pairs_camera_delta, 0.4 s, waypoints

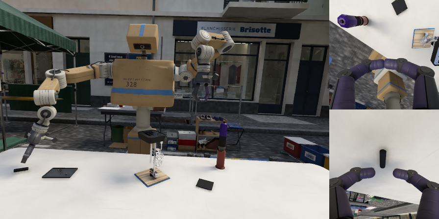R -630 231 748, -39 92 -6, 47 14 -87, 28, tips 0 -23 130, 0 22 131. L 176 -32 805, -4 99 14, -80 5 -59, 0, tips 0 7 129, 0 -6 129. Base. Camera 409, 4 -99 -14

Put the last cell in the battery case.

R: position x=-4 y=+48 z=+10 rotation rx=+0.2 ry=-0.1 rz=+0.5 grip=+1 thumb thumb_x=+0 thumb_y=+0 thumb_z=+0 index index_x=+0 index_y=+0 index_z=+0 | L: position x=+0 y=+0 z=+0 thumb thumb_x=+0 thumb_y=-4 thumb_z=-2 index index_x=+0 index_y=+5 index_z=-3 | base forward=+0 left=+0 turn_left=+0.0
